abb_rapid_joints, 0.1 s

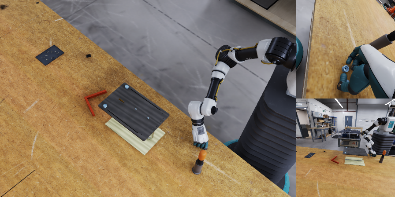R joints -26 41 103 67 -48 -51, 276 -344 1, 0 0 -100, 70 71 0, 16, tips 18 25 106, 17 68 108, 6 44 74, -10 40 66, -21 39 59. Torso joints 436. Base. Camera 1261 -226 1703, -53 -24 -81, -47 88 5
MoveAbsJ [-25.6,40.9,103.3,66.6,-47.5,-51.3], vmax, fine, tool0;
g_MoveTo 15.8;
Set_thumb [17.8,25.2,106.2];
Set_index [17.1,68.2,107.5];
Set_middle [6.3,43.8,73.8];
Set_ring [-10.1,39.9,65.9];
Set_little [-21.1,39.0,59.4];
Set_torso [435.6];
Set_base [0.0,0.0,0.0];

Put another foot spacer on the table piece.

MoveAbsJ [-25.4,40.8,102.9,66.8,-47.6,-51.7], vmax, fine, tool0;
g_MoveTo 16.2;
Set_thumb [17.1,25.0,106.7];
Set_index [17.3,68.6,107.3];
Set_middle [6.3,43.9,73.6];
Set_ring [-10.1,40.4,65.7];
Set_little [-20.9,38.9,59.4];
